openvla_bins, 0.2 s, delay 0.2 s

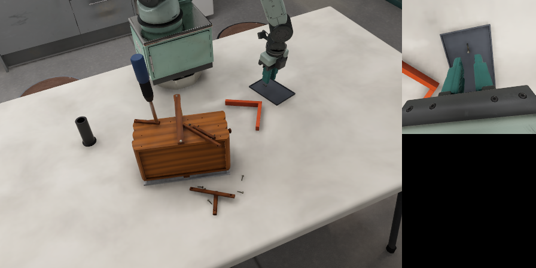R 251 -209 1413, -3 60 80, 79 -47 38, 22. Camera 920, -8 -71 -70

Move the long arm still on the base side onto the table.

128 127 127 128 128 128 59
